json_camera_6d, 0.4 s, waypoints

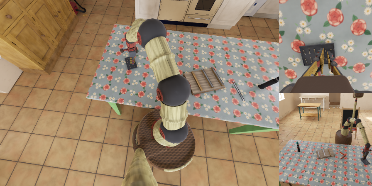R -64 -291 1033, 0 40 92, 22 90 -39, 11. Base. Camera 1631, 0 -40 -92
{"arm": {"position": [-0.064, -0.291, 1.033], "rotation": [0.976, -0.200, 0.089, 0.219, 0.897, -0.385], "gripper": 0.011}, "base": [0.000, 0.000, 0.000]}

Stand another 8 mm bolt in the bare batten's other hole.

{"arm": {"position": [-0.063, -0.283, 1.052], "rotation": [0.972, -0.214, 0.093, 0.233, 0.893, -0.385], "gripper": 0.011}, "base": [0.000, 0.000, 0.000]}
